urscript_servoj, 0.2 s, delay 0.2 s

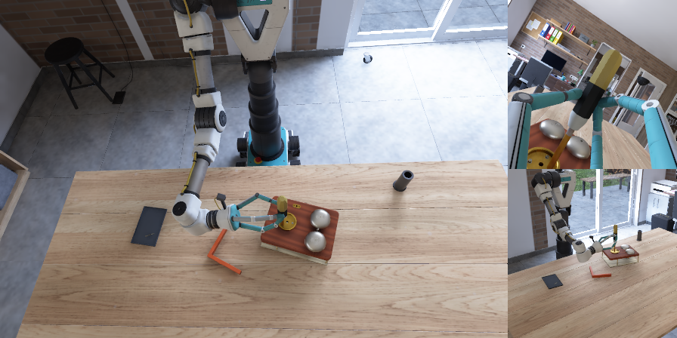R joints 35 -5 14 60 93 -99 3, 625 68 971, -1 97 24, 100 0 2, 19, tips 0 -23 198, 4 12 195, -4 12 195. Torso joints 398. Base. Camera 951 65 1808, -49 -9 -86, -2 100 -9
servoj([0.6131, -0.0822, 0.2386, 1.0393, 1.6233, -1.7257, 0.0548])
rq_move(227)
set_thumb([0.000, -0.023, 0.198])
set_index([0.004, 0.012, 0.195])
set_middle([-0.004, 0.012, 0.195])
set_torso([0.398])
set_base([0.000, 0.000, 0.0000])

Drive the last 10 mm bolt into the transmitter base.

servoj([0.6157, -0.0814, 0.2377, 1.0225, 1.6224, -1.7254, 0.0414])
set_thumb([0.000, 0.009, 0.186])
set_index([-0.017, -0.010, 0.182])
set_middle([0.017, -0.009, 0.183])
set_base([0.000, 0.000, 0.0001])
